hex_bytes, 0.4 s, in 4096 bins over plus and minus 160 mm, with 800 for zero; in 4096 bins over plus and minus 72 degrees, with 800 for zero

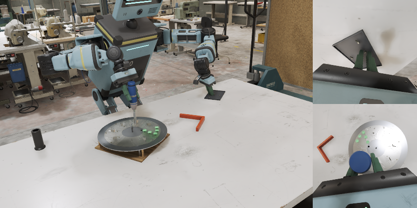R -131 455 1164, 34 86 -37, -74 0 -67, 34. L 299 628 1598, 30 94 13, -42 1 91, 11. Base. Camera 645, -2 39 92, 100 6 0

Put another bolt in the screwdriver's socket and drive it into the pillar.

7FC80E7FD800800800FFF800800800800800800E71800800800
